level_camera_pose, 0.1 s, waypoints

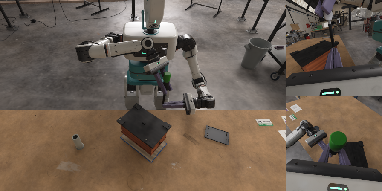R 140 661 673, 44 75 -49, -74 0 -67, 30. L 141 798 684, -99 11 -1, -1 0 100, 2. Base. Camera 1767, 1 72 69, 100 -2 0
R535665418544575451426500433030 L535700421401511499499500600002 B500500500

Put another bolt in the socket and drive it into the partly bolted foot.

R535667418544575451425500433000 L535699421401510499499499600000
